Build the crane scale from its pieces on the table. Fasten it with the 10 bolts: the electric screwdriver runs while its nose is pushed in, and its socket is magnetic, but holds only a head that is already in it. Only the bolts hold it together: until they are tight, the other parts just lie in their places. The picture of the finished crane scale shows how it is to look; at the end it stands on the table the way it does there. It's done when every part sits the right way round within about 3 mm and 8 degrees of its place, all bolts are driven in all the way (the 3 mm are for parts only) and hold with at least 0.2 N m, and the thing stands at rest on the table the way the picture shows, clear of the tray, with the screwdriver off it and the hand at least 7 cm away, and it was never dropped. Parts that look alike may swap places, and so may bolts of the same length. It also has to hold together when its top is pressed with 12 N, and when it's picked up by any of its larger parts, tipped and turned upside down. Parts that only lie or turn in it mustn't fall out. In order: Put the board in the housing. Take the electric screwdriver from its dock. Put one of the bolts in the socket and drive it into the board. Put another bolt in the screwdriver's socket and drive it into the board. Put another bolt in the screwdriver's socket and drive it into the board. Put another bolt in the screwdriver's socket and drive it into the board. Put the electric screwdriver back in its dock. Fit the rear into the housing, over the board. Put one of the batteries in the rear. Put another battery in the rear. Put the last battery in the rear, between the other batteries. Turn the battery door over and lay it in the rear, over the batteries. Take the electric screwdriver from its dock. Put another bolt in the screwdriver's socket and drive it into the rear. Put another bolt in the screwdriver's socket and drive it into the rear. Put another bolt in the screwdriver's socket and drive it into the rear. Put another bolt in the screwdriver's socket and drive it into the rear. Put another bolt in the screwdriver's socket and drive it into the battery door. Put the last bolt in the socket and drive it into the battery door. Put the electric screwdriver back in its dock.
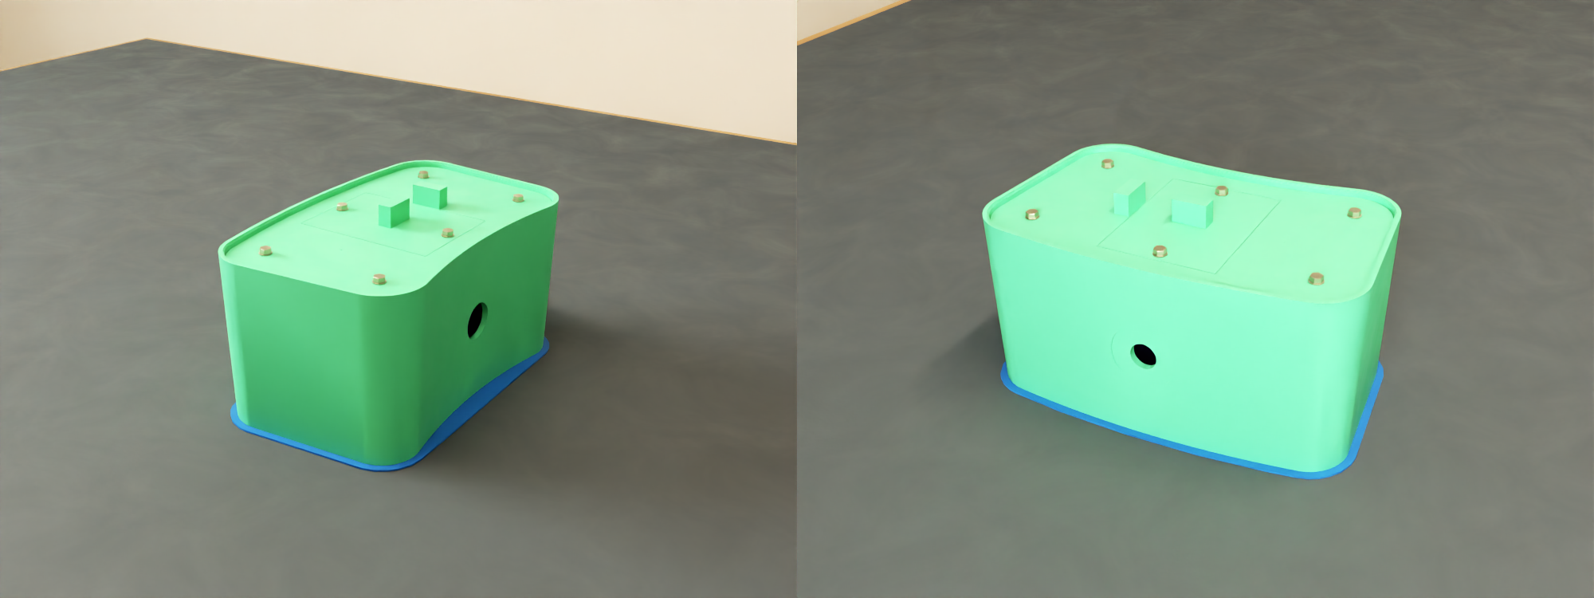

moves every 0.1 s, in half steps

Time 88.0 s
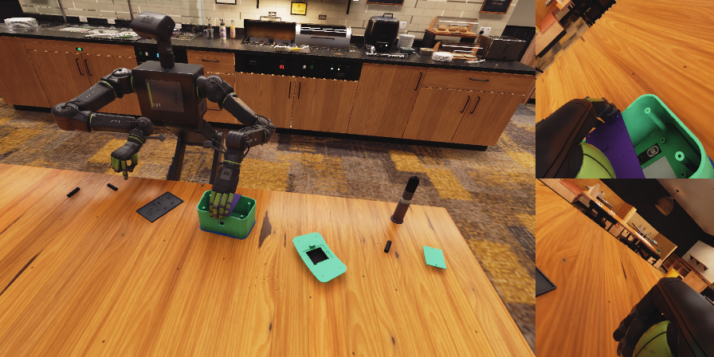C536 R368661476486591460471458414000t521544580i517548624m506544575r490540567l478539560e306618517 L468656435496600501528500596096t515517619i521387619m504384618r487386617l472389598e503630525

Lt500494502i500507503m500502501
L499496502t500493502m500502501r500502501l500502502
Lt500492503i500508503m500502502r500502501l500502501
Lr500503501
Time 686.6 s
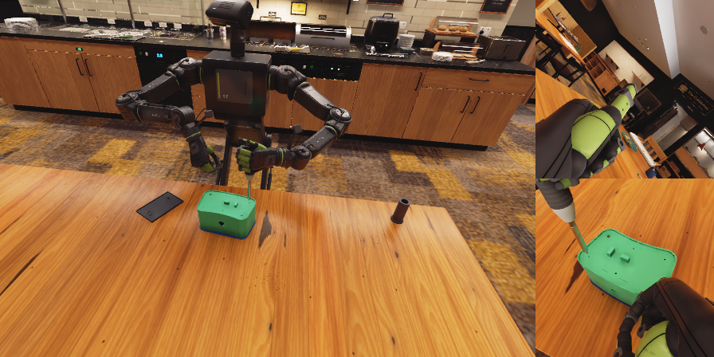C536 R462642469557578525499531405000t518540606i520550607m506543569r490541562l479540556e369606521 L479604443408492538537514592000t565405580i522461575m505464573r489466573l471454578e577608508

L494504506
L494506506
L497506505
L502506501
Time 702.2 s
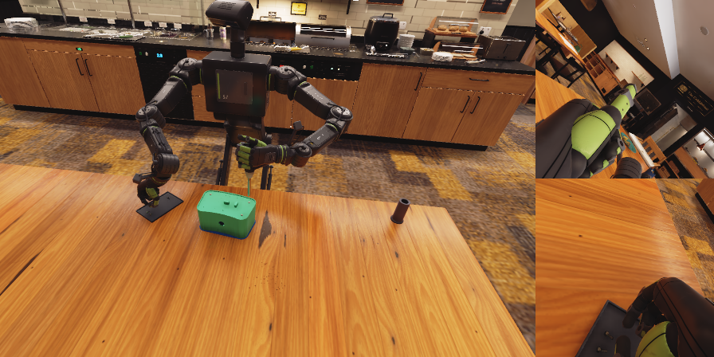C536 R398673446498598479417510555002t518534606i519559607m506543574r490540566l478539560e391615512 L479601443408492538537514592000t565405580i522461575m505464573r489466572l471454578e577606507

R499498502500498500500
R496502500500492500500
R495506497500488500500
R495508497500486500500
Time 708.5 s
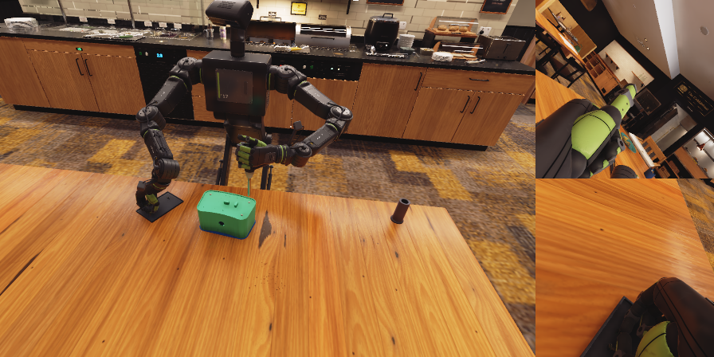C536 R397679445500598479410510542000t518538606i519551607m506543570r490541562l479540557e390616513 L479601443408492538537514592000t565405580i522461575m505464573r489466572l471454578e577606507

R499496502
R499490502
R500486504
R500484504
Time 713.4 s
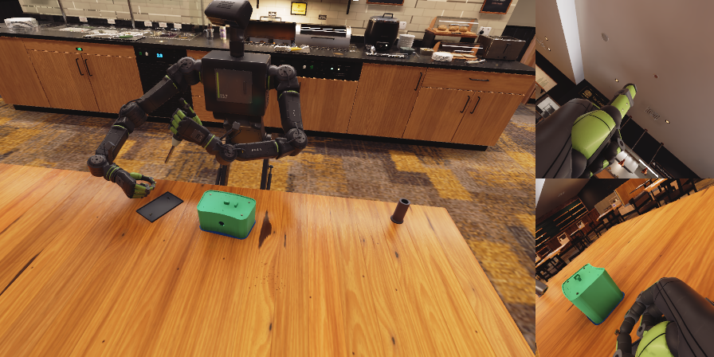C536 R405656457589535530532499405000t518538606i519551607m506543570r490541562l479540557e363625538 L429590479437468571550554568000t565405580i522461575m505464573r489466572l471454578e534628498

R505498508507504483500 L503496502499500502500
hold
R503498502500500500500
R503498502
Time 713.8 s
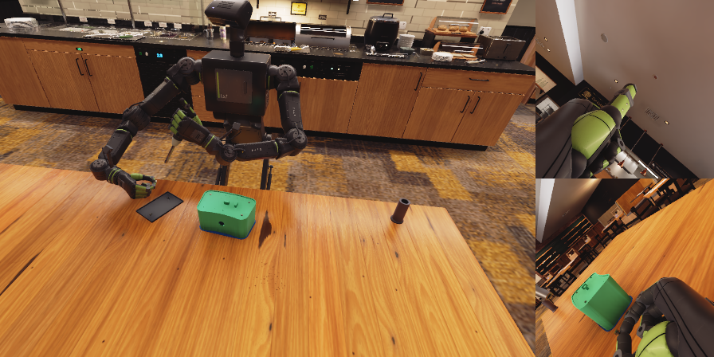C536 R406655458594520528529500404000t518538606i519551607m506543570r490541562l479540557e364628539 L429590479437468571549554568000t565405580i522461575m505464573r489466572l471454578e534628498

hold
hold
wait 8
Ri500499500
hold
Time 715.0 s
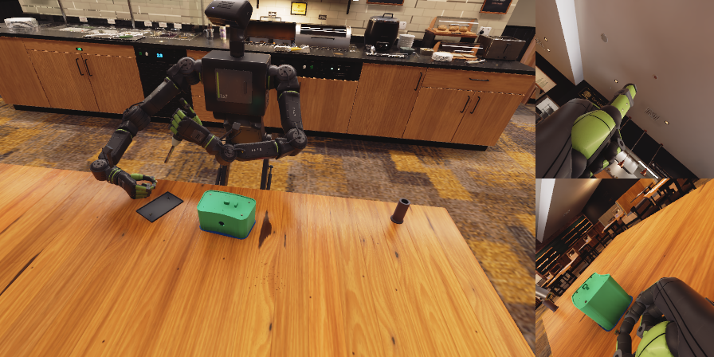C536 R406655458594520528529500404000t518538606i519551607m506543570r490541562l479540557e364628539 L429590479437468571549554568000t565405580i522461575m505464573r489466572l471454578e534628498

hold
Rt500502499
R510484503500494507500t501504498i501496498
R519468504501486517500t501508497i502493496m500501498r500500498l500501498
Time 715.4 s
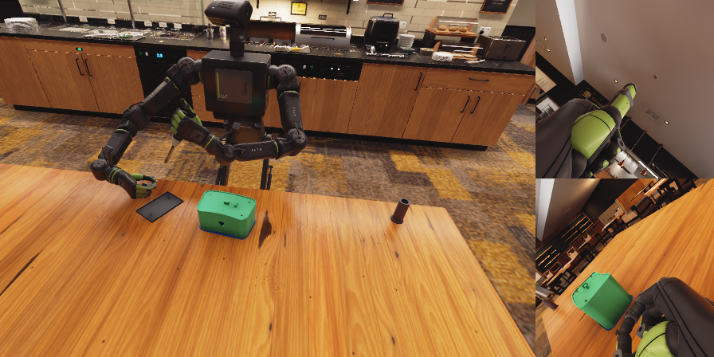C536 R406654458593522530531501405000t518538606i519551608m506543570r490541562l479540557e364627539 L429590479437468571549554568000t565405580i522461575m505464573r489466572l471454578e534629498

R523456504500480523500t501509495i502491494m500500497r500500497
R523456504499478525500m500500497l500500498
R521454503499478525500t501509495m500500497r500500497l500501498
R524454503502478524500m500500497l500501498
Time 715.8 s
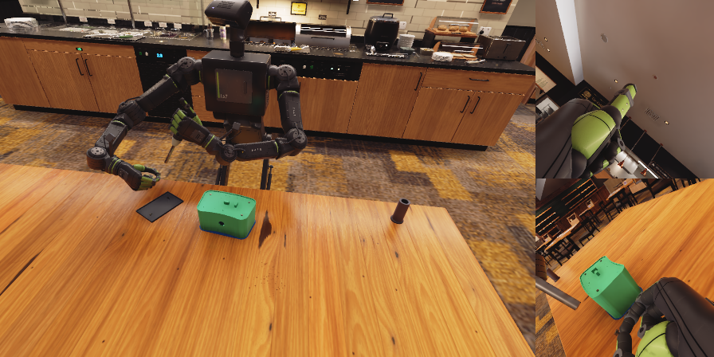C536 R410646459581538544544508411000t518539606i519551608m507544567r490541559l479540554e362618534 L429590479437468571549554568000t565405580i522461575m505464573r489466572l471454578e534629498

R524456503502480524500m500500497r499501498l500501498
R521460503500480523500m500501497r499501498l500501498
R517472503500486516500
Rr500501499
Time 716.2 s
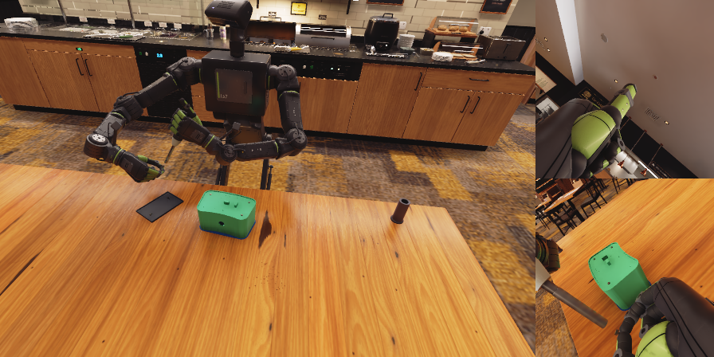C536 R414639460568549555554517418000t518539606i519551608m507545563r490542557l478542552e364611528 L429590478437467571549554568000t565405580i522461575m505464573r489466572l471454578e534629498

hold
Rr500501499
hold
hold
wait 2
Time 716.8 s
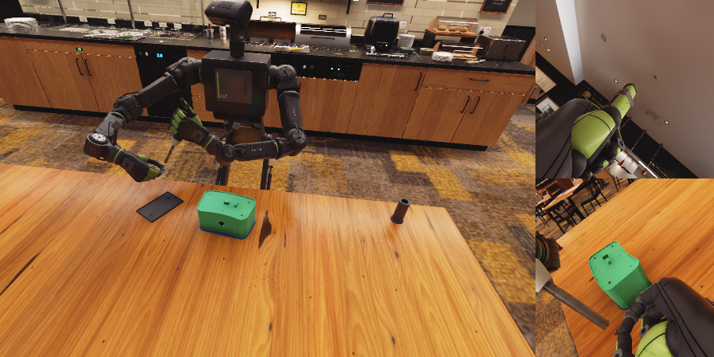C536 R414639460567549555554517418000t518539606i519551608m507545563r490543556l478542551e364611528 L429590479437468571549554568000t565405580i522461575m505464573r489466572l471454578e534629498

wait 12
R507494504504502500500
R513488505512508503500
R515486506515510502500
R510488506
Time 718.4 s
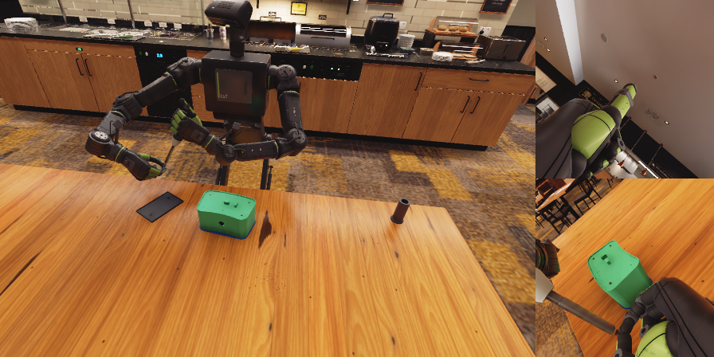C536 R416637460569546555550524417000t518539606i519551608m507545563r490543556l478542551e363610529 L429590479437468571549554568000t565405580i522461575m505464573r489466572l471454578e534628498

R504490505502502501500
R501490503
R501492503501500498500t501509496i502490493
R501492503501500494500
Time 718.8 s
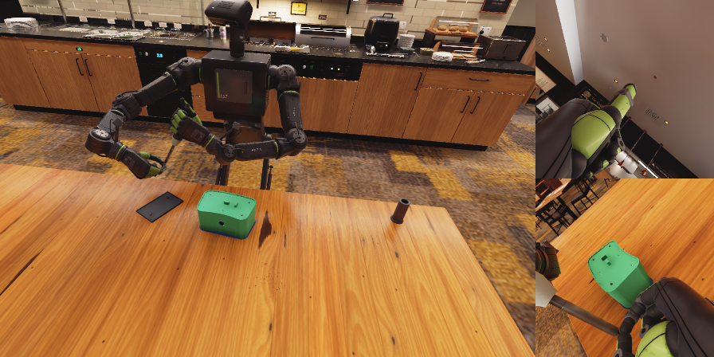C536 R416636461570545555550524417000t518539606i519551608m507545563r490543556l478542551e362610529 L429590479437468571549554568000t565405580i522461575m505464573r489466572l471454578e534628498

R503496502501498487500
R505498503502498480500
R505500503504498474500
R506500501505498473500
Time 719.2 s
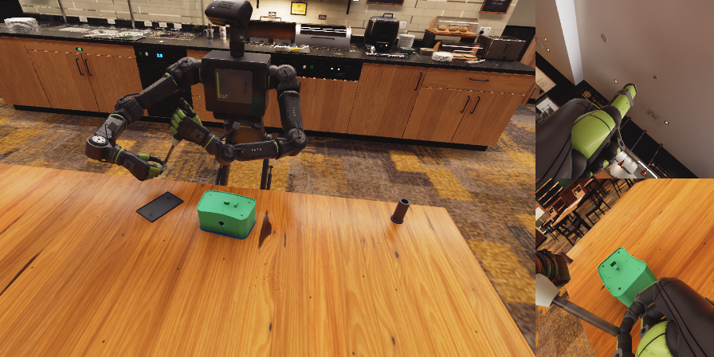C536 R416635461575534557554519418000t517539606i520551608m507545563r490543556l478542551e365614528 L429590479437468571549554568000t565405580i522461575m505464573r489466572l471454578e534628498

R508498502502498480500
R505496503501500491500
hold
hold
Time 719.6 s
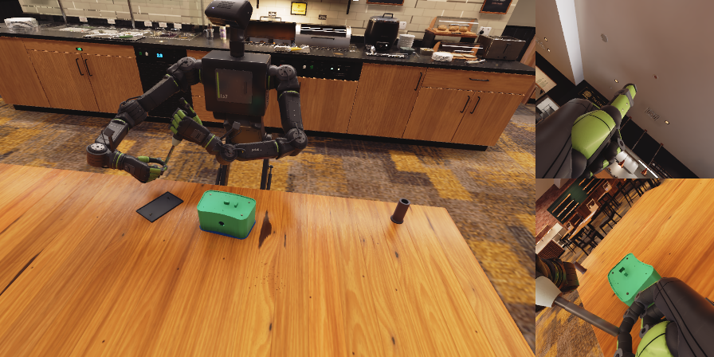C536 R417635461578525558556515418000t517539606i520551608m507545563r490543556l478542551e367616528 L429590479437468571549554568000t565405580i522461575m505464573r489466572l471454578e534628498

hold
hold
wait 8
Rt502506497i502492494
R502498504t502504498i501493495
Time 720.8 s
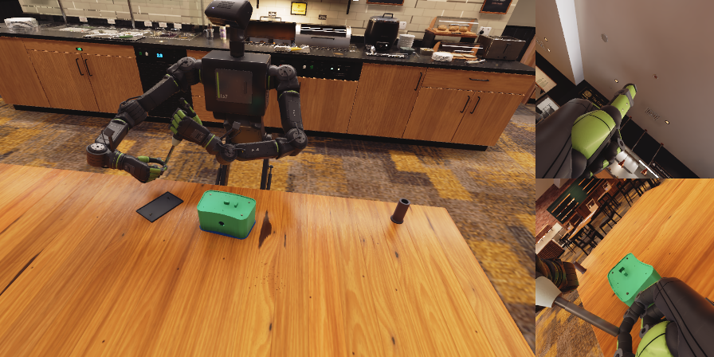C536 R417635461578526558556515418000t517539606i520551608m507545563r490543556l478542551e367616528 L429590479437468571549554568000t565405580i522461575m505464573r489466572l471454578e534628498

R501500503t501503499i501494496
R499502502t501502499i501495496
R497506501m500500501r500500501l501499501
R495512501t500502499i501496497m500500502r500499502
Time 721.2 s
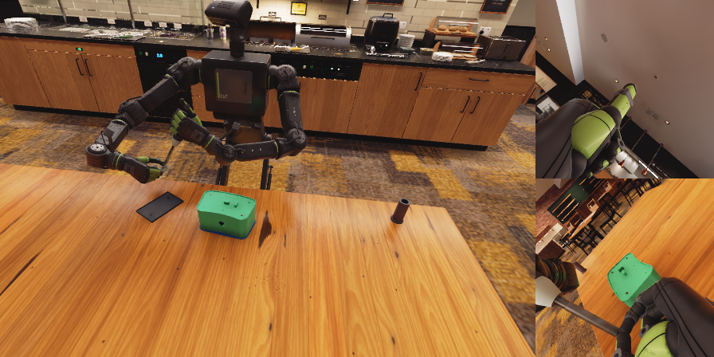C536 R416636461578525558556515418000t518539607i519551608m507545563r490543556l478542551e367616527 L429590478437468571549554569000t565405580i522461575m505464573r489466572l471454578e534629498

R493514500t499502499i501497497m500499503r500499503l501499502
R496508502t499502499i501497498m500499503r500499503l500499502
Rt500502499i500499500m500499503l500499502
Rm500500503r500500502l500499502
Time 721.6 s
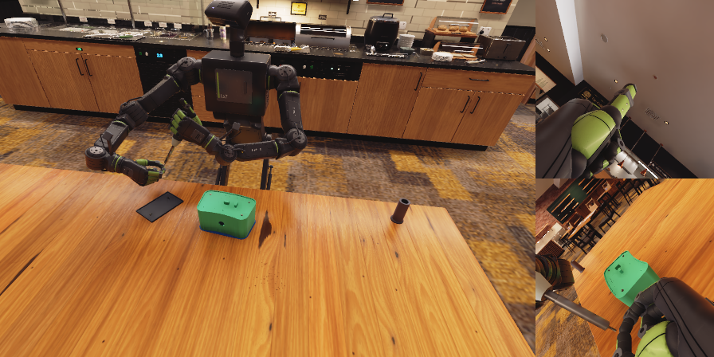C536 R415639460578526558556515418000t518539606i520549607m507544566r490541559l478540554e368617527 L429590478437467571549554568000t565405580i522461575m505464573r489466572l471454578e534629498

hold
Ri500500499r500500501
Rm500500501r500500501
Rl500500501
Ri500499500m500500501
Rt500501500
Rr500500501
Rl501500500
hold
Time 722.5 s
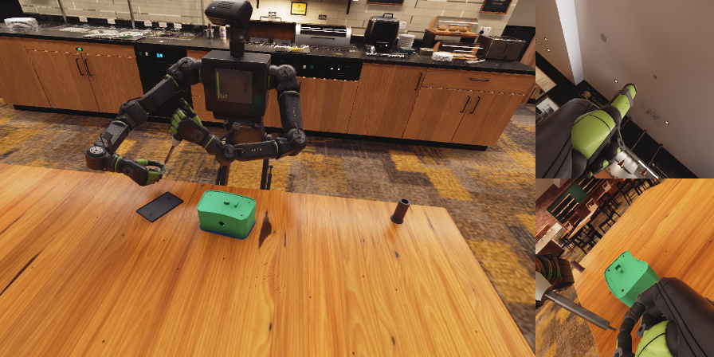C536 R415639460578526558556515418000t518540606i519550607m507544569r490541562l479540556e368617527 L429590479437468571549554568000t565405580i522461575m505464573r489466572l471454578e534628498

hold
hold
hold
hold
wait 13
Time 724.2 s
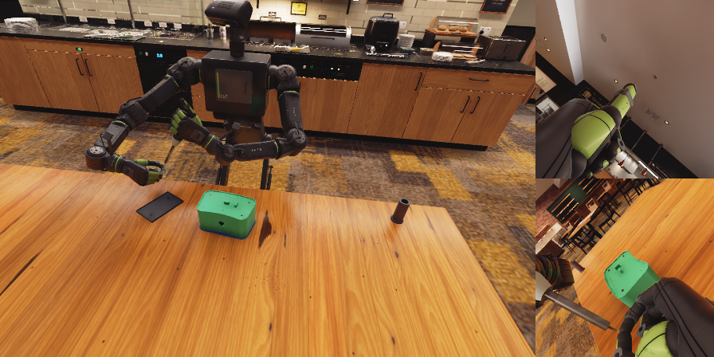C536 R415639460578526558556515418000t518540606i519550607m507544569r490541562l479540556e368617527 L429590479437468571549554568000t565405580i522461575m505464573r489466572l471454578e534629498

hold
hold
hold
hold
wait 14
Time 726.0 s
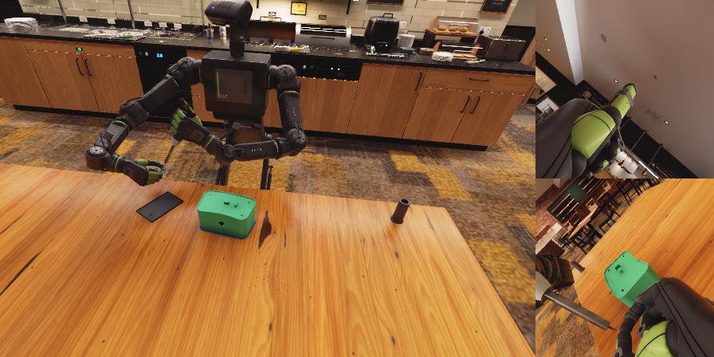C536 R415639460578526558556515418000t518540606i519550607m507544569r490541562l479540556e368617527 L429590479437468571549554568000t565405580i522461575m505464573r489466572l471454578e534629498

hold
hold
hold
hold
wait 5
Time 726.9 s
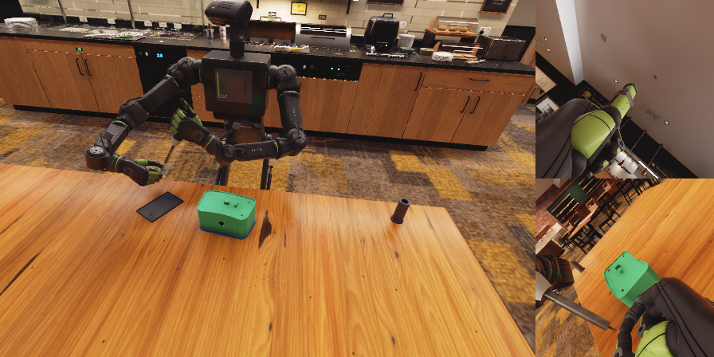C536 R415639460578526558556515418000t518540606i519550607m507544569r490541562l479540556e368617527 L429590479437468571549554568000t565405580i522461575m505464573r489466572l471454578e534629498

hold
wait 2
R503498502499500502500 L504496500498500499500
R506504494497500512500 L514492488501498494500
R507508483495502525500 L526490469504496486500
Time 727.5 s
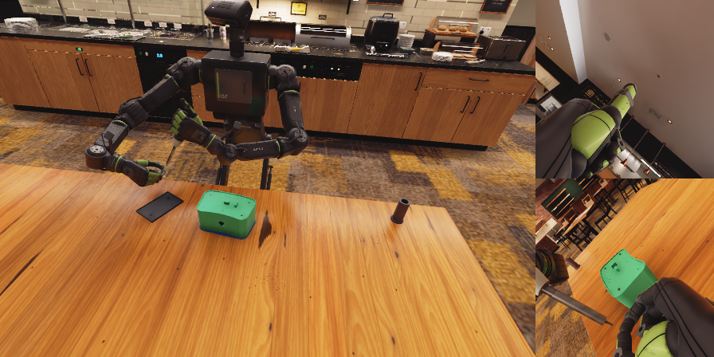C536 R415640459576531557555517418000t518540606i519550607m507544569r490541562l479540556e368616527 L431589476435469570550551570000t565405580i522461575m505464573r489466572l471454578e536627498

R513510478492504530500 L534500443506494478500
R515510479492506530500 L534512423508492470500
R514512480492506530500 L532520410510492467500
R512512479492504533500 L528520405510492467500
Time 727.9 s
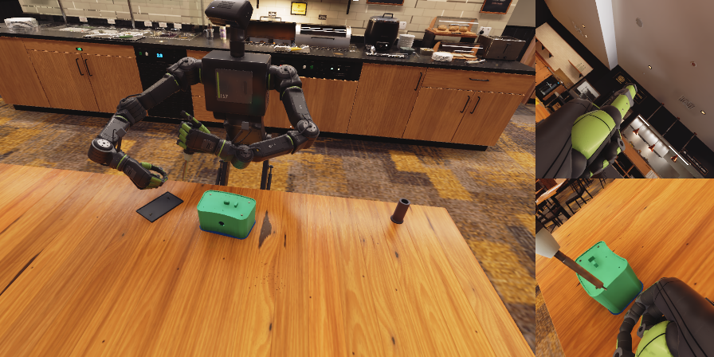C536 R418644454568551552547524415000t518540606i519550607m507544569r490541562l479540556e368612525 L437594458426479564556533576000t565404580i522461575m505464573r489466572l471454578e543616494

R512512479492504533500e504474486 L529522408510492467500
R514512480492504530500 L530524413510492467500
R513512482492504530500 L525536434508494475500
R515512483492504530500 L516544461505496484500
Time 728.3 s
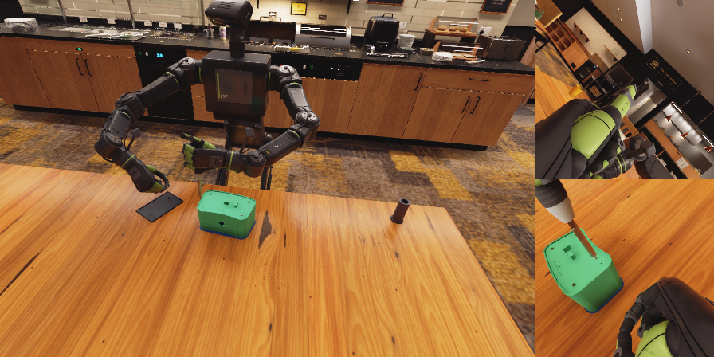C536 R419647449557567548539529413000t518540606i519550607m507544569r490541562l479540556e369607522 L442600441420490559557517580000t565404580i522461575m505464573r489466572l471454578e542605490

R512518484493504528500 L506534485501498491500
R510520487494504526500
R508512495497504517500
R504500500499502506500
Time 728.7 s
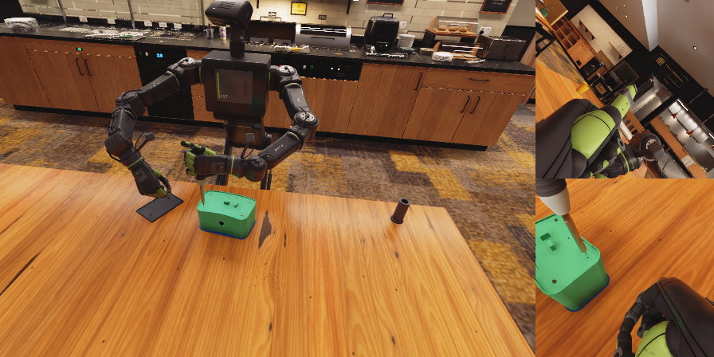C536 R421652446546578543531532410000t518540606i519550607m507544569r490541562l479540556e370605520 L443605439419492559557514581000t565404580i522461575m505464573r489466572l471454578e541606490

R501498503
R501498503
hold
hold
hold
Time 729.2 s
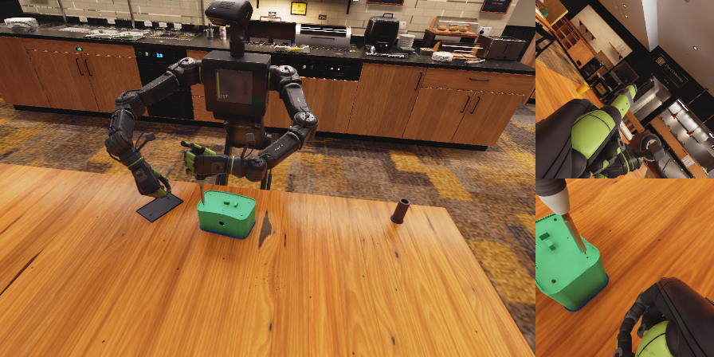C536 R421652446545578543531532410000t518540606i519550607m507544569r490541562l479540556e370605520 L443605439419492559557514581000t565404580i522461575m505464573r489466572l471454578e541606490

hold
hold
hold
hold
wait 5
